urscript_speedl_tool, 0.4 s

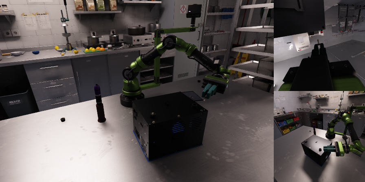R 278 289 574, -66 14 -74, 75 7 -66, 8. Camera 524, -1 42 91, 100 3 0

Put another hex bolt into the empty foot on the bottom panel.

speedl(in_tool([-0.015, 0.016, 0.055, -0.01, -0.02, 0.16]), a=5)
rq_move(233)
